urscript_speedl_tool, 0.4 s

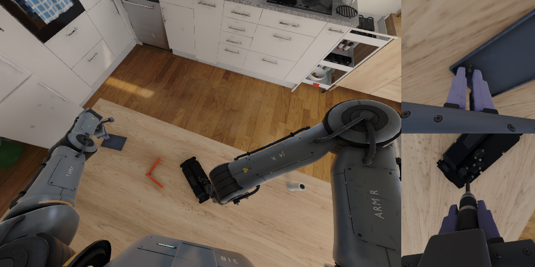R 67 650 -3, -3 100 2, 1 -2 100, 30. L -636 844 322, -16 98 -9, 48 0 -88, 12. Base. Head 10 68. Camera 864, 0 93 38, 100 0 0

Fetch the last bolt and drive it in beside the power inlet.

speedl(in_tool([0.000, 0.000, 0.000, 0.00, 0.00, 0.00]), a=5) # right
rq_move(252) # right
speedl(in_tool([0.000, 0.000, 0.000, 0.00, 0.00, 0.00]), a=5) # left
rq_move(245) # left
set_base([0.000, 0.000, 0.000])
set_head([0.00, 0.00])
